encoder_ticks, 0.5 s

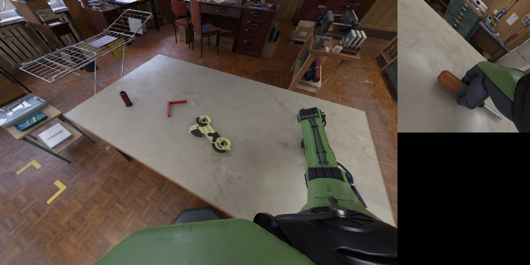R joints 25 43 63 -102 92, 420 -606 777, -7 0 -100, -45 -89 3, 23, tips 15 27 124, 23 64 125, 7 66 125, -10 44 55. Torso joints 638. Base. Head -5 54. Camera 123 -7 1384, 59 -5 -81, -9 -100 0
2334,2538,2768,885,3094,23,15,27,124,23,64,125,7,66,125,-10,44,55,638,0,0,2048,1992,2661

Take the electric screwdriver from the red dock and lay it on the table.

2334,2537,2770,885,3095,28,15,23,124,23,67,125,6,69,125,-10,43,56,638,0,0,2048,1992,2661
